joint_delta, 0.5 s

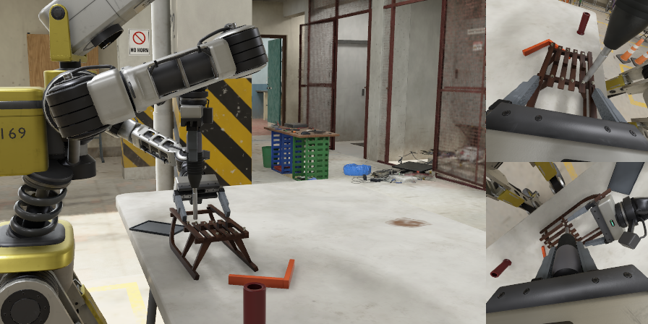R joints 109 3 -93 102 -72 84 -62, 312 70 262, 0 0 -100, 34 94 0, 37. L joints 53 66 -84 115 -55 34 -76, 347 104 107, 3 -85 -52, -100 -3 0, 103. Torso joints 403. Base. Camera 22 -1134 447, 32 93 -16, 95 -32 0

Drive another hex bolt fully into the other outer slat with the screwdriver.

R500498495505491495506490 L501498495498491499504500
